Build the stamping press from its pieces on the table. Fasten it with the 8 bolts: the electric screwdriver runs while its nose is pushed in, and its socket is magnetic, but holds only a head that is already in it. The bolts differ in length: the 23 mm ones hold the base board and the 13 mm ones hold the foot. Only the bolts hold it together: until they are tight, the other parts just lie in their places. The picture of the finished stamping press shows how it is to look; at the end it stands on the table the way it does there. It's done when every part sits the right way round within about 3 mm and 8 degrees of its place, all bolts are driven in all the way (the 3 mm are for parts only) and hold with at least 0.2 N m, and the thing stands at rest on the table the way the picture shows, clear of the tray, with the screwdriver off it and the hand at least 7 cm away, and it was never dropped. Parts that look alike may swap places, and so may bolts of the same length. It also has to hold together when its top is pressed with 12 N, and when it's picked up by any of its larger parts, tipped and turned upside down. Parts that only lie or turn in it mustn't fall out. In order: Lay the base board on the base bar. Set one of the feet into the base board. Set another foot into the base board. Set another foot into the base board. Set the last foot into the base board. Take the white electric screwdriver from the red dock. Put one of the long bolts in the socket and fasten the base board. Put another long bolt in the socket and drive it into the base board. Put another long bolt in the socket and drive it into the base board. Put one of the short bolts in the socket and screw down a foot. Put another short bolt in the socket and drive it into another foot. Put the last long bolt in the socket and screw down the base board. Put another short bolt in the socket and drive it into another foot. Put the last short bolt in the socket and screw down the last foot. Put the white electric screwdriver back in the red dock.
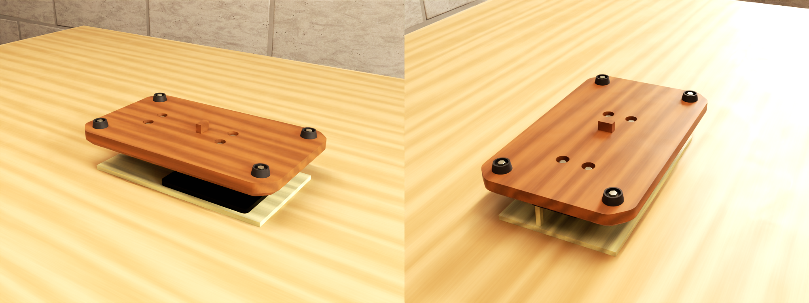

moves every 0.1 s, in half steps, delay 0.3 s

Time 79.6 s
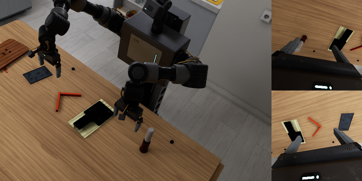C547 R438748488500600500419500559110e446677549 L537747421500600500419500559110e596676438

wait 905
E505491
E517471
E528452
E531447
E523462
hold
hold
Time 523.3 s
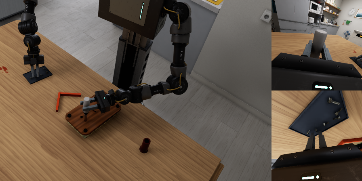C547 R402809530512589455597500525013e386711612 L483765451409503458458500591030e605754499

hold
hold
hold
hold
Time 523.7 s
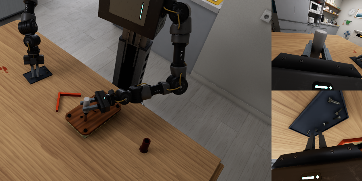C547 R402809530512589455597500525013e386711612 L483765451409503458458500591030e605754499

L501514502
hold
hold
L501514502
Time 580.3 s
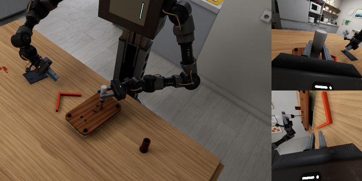C547 R436792515580547463449586500014e397732596 L502764473410503456456500590030e626755514

R409534539545514550500
R421530534540516558500 L500510500
R434526529535516561500 L500512500
R442526524531516561500
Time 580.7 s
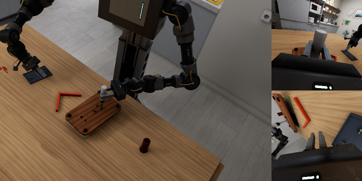C547 R416799523568570477437571531014e391722588 L502764473410503456456500590030e626755514

R450526522525518559500
R458524520520518555500e499496491
R468522516518514547500 L501510502
R480522509514510536500
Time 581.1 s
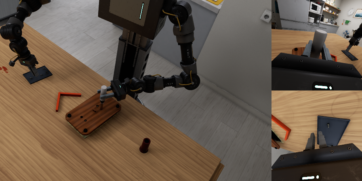C547 R403804529532594490421532552014e389718591 L502765473410503456456500590030e626755514

R489520504509506523500
R496512500503502512500 L500512500
R498504501
R500500500500500500500
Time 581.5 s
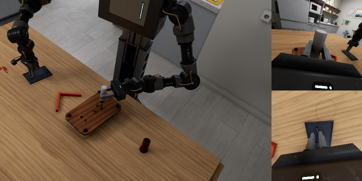C547 R397809532503600499421503561014e389718588 L502765473410503456456500590030e626755514

L503512501
hold
L500512500
R500500500 L500512500
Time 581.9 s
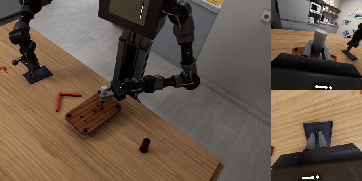C547 R397809532500600500421500562014e390719587 L502765473410503456456500590030e626755514

hold
hold
L501512502
hold
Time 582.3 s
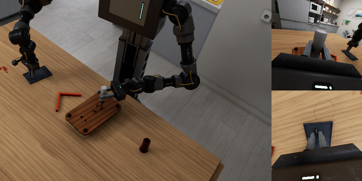C547 R397809532500600500421500562014e390719587 L502765473410503456456500590030e626755514

L500512500
L500512500
hold
L502514499
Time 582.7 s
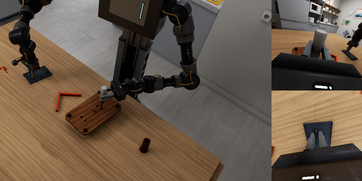C547 R397809532500600500421500562014e390719587 L502766473410503456456500590030e626755514

hold
hold
hold
hold
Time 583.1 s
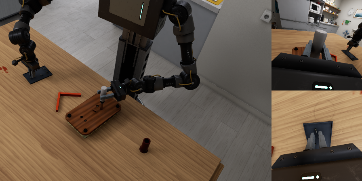C547 R397809532500600500421500562014e390719587 L502766473410503456456500590030e626755514

hold
hold
hold
hold
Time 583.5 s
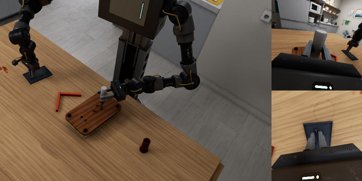C547 R397809532500600500421500562014e390719587 L502766473410503456456500590030e626755514

hold
hold
hold
hold
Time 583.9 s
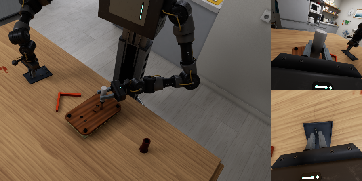C547 R397809532500600500421500562014e390719587 L502766473410503456456500590030e626755514

hold
hold
hold
hold
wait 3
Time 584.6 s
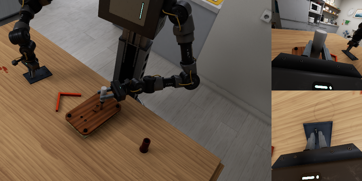C547 R397809532500600500421500562014e390719587 L502766473410503456456500590030e626755514

hold
hold
hold
hold
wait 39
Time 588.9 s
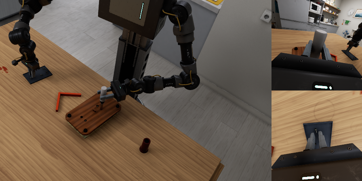C547 R397809532500600500421500562014e390719587 L502766473410503456456500590030e626755514

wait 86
R500504500
R500508500
R500512500
R500516500
R501516497
R502512496500500500486
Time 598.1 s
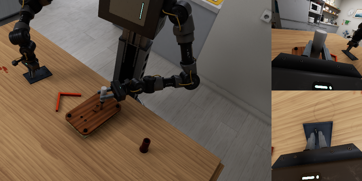C547 R397810532500600500421500562014e390719587 L502766473410503456456500590030e626755514

R501508497
hold
R500502500
hold
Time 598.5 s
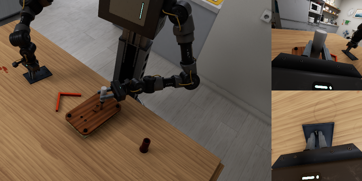C547 R397813532500600500421500562014e391720587 L502766473410503456456500590030e626755514

R502494499 L501502502
R502482499 L501490502
R509470492496496498500 L501468502
R521464485490488494500 L503446501
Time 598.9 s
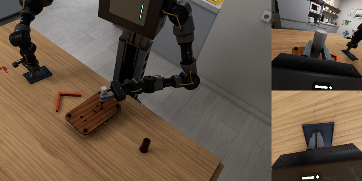C547 R397813532500600500421500562003e391720587 L502766473410503456456500590030e626755514

R544464472479476491500 L492424507500502500500
R566470459467466487500 L478418517500508500500
R585476446459460482500 L459424529498512501500e472492460
R590478443457456481500 L443436538498516501500
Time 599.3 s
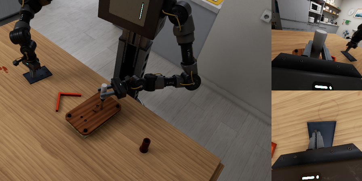C547 R400807530502600496418504557003e390719588 L502759473410504456456500590030e627754513

R594480439453456483500 L442450540500516500500
R592480440453458486500 L451460535500514500500
R594480439451462487500e513522518 L466470529500510500500
R595478440449464488500 L477478520
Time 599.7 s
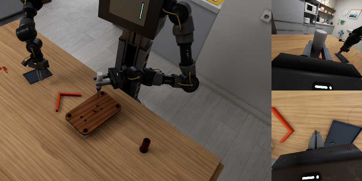C547 R416803519518595473408525528003e389719595 L493745479407504464464500593030e622753506

R599478440450466490500 L483484514500504500500
R599478443449470492500 L487486510
R597476444449474495500 L492490507
R599472443448478498500 L498496504
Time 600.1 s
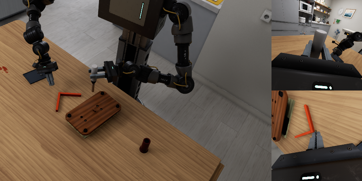C547 R435799507535579451407537493003e391724598 L487739484405504469469500595030e615753503

R600468445447482501500
R602466448447486501500
R599464452447490505500
R599460452447494508500e561558486
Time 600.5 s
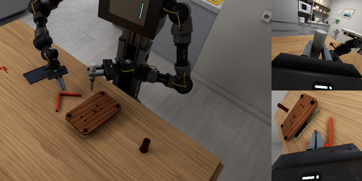C547 R454793496548559434412532465003e398733598 L485738485405504470470500596030e613754502

R588460456452498509500
R574464464461502509500
R555470475472502507500
R541476490481502504500
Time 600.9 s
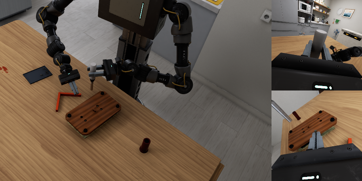C547 R474786486551535421414514450003e409744596 L485738485405504470470500596030e613754502

R524480498488502503500
R514486504
R506490503
hold
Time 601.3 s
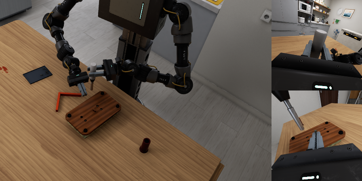C547 R484780482549522416413501450003e418751594 L485738485405504470470500596030e613754502

hold
hold
R501500502
hold
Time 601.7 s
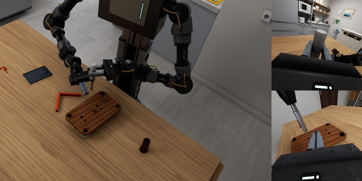C547 R485779482548521415413500450003e419752594 L485738485405504470470500596030e613754502

hold
R500500500
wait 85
R504500502
R515500510500502500500
R525498515
R526494517500504500500
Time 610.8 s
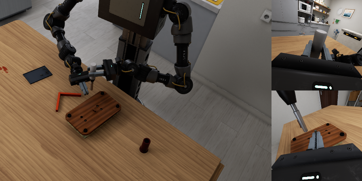C547 R485779482548521415413500450003e419752594 L485738485405504470470500596030e613754502

R522494515500504500500
R515496510500504500500
R510496506500504500500
R504498502
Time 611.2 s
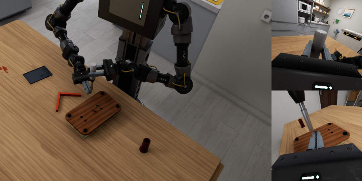C547 R489778485547521414412500452003e421754596 L485738485405504470470500596030e613754502

R501496502
R500494500
R500494500
R499496498500498500500
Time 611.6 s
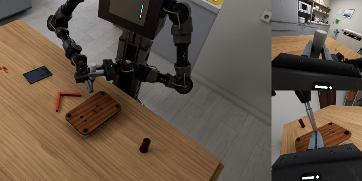C547 R491778486545521413411500454003e423755598 L485738485405504470470500596030e613754502

R499496498500496500500
R502498499500492500500
R504498500498488501500
R503498501498486501500
